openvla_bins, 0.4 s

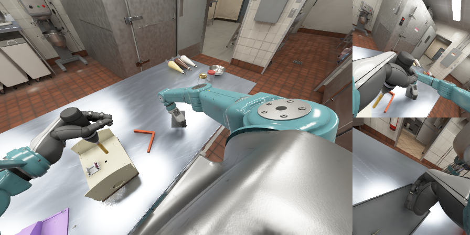R 36 44 780, 16 58 80, 54 63 -56, 2, tips 17 34 106, 18 60 108, 6 43 74. L -182 5 310, 85 -19 49, 48 68 -56, 0, tips 15 -43 123, 21 -48 125, 5 -40 122. Base. Head -48 48. Camera 613, 0 -66 -75

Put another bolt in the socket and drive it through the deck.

126 124 132 128 128 128 5 128 128 128 128 128 128 128 128 128 128 128 128 128 128 128 0 128 128 128 128 128 128 128 128 128 128 128 128 128 128
